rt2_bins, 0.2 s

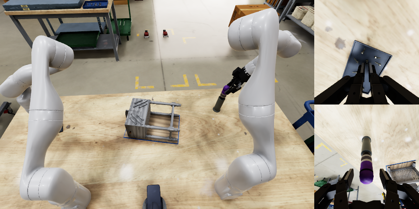R 513 -447 205, 18 32 -93, -87 50 0, 62. L 450 576 35, 0 -1 -100, -64 77 0, 9. Camera -84 -5 821, 63 -4 -77, -7 -100 0

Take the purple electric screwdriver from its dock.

0 130 131 117 128 128 128 70 128 128 126 128 128 128 227
